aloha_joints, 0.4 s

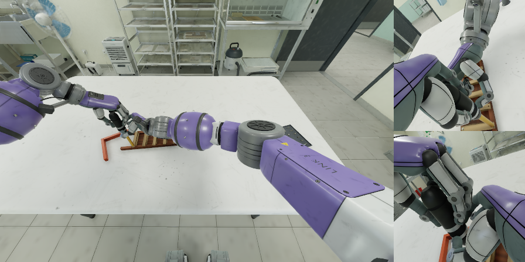R joints 89 -3 -94 64 29 -12 112, 512 308 898, -21 85 -47, 97 25 0, 15, tips 18 26 107, 18 66 107, 6 45 63, -10 43 56. L joints 72 60 -37 86 99 -76 -53, 514 301 939, 0 -3 -100, -40 92 -3, 22, tips 15 -23 125, 23 -61 125, 6 -60 125, -10 -43 56. Torso joints 430. Base. Head 0 50. Camera 162 -1 1308, 64 0 -77, 0 -100 0
[1.249, 1.047, -0.653, 1.503, 1.735, -1.330, -0.923, 0.23, 0.015, -0.023, 0.125, 0.023, -0.061, 0.125, 0.006, -0.060, 0.125, -0.010, -0.043, 0.056, 1.561, -0.060, -1.639, 1.119, 0.512, -0.206, 1.948, 0.15, 0.018, 0.026, 0.107, 0.018, 0.066, 0.107, 0.006, 0.045, 0.063, -0.010, 0.043, 0.056, 0.430, 0.000, 0.000, 0.000, 0.000, 0.873]

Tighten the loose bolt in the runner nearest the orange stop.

[1.248, 1.044, -0.653, 1.497, 1.737, -1.329, -0.927, 0.07, 0.019, -0.047, 0.118, 0.022, -0.052, 0.122, 0.006, -0.051, 0.122, -0.010, -0.043, 0.056, 1.549, -0.074, -1.647, 1.088, 0.512, -0.196, 1.943, 0.00, 0.019, 0.045, 0.097, 0.022, 0.047, 0.097, 0.006, 0.044, 0.063, -0.010, 0.042, 0.056, 0.430, 0.000, 0.000, 0.000, 0.000, 0.872]
